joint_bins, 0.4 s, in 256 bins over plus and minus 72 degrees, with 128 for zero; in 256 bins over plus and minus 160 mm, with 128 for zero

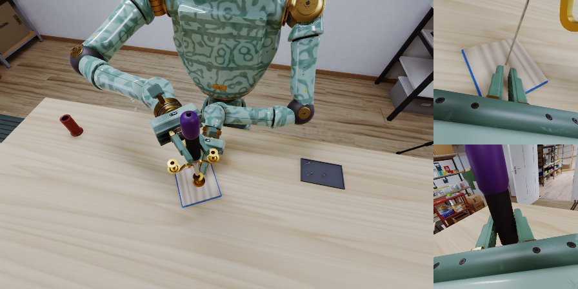R joints 79 30 -81 107 -2 -35 -89, 601 40 311, 72 70 0, 70 -72 1, 29. L joints 46 17 -83 103 7 -94 -69, 500 6 31, 86 -9 -50, -10 -99 0, 10. Torso joints 281. Base. Camera 827 131 690, -56 -12 -82, -21 98 0

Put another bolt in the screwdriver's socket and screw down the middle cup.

129 128 128 128 129 128 128 3 120 159 140 162 143 148 145 23 128 128 128 128
